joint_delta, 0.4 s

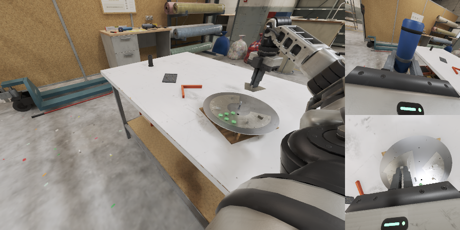R joints 67 87 -46 56 -103 107 75, 301 -689 141, 0 0 -100, -94 33 0, 7. L joints 116 77 -119 133 -7 -36 -79, 508 214 266, 94 -34 -1, -34 -94 1, 34. Torso joints 277. Base. Head -40 38. Camera 107 -55 403, 60 -51 -62, -64 -77 0

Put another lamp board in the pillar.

R497506499504506498501493 L501499501501502498499466 B518500500
